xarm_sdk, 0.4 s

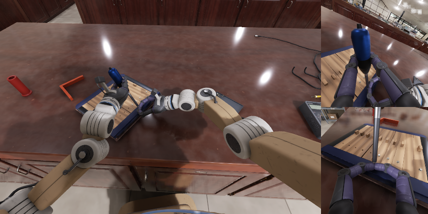R 539 34 31, 31 86 -41, 94 -34 0, 0, tips 0 -6 130, 0 6 130. L 557 64 180, 95 -26 -17, -16 -89 43, 20, tips 0 -8 150, 0 -45 156. Base. Head -8 50. Camera 104 -11 545, 63 -9 -77, -14 -99 0
right.set_servo_cartesian([539.0, 33.7, 30.8, -179.8, -65.8, 69.7])
right.set_gripper_position(0)
right.move_thumb(0.0, -6.1, 129.6)
right.move_index(0.0, 5.8, 129.9)
left.set_servo_cartesian([556.7, 63.6, 180.0, 111.9, -62.1, 55.1])
left.set_gripper_position(134)
left.move_thumb(0.0, -8.2, 150.3)
left.move_index(0.0, -44.7, 156.5)
base.move(0.0, 0.0, 0.0)
head.move(-7.9, 50.1)

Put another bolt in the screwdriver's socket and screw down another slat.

right.set_servo_cartesian([539.2, 33.6, 31.3, -179.8, -65.9, 69.8])
right.move_thumb(0.0, -5.0, 129.4)
right.move_index(0.0, 0.3, 126.0)
left.set_servo_cartesian([555.6, 62.0, 177.1, 112.2, -62.2, 54.7])
left.set_gripper_position(34)
left.move_thumb(4.0, -59.2, 105.8)
left.move_index(-4.0, 25.3, 139.5)
base.move(-0.1, -0.3, 0.0)
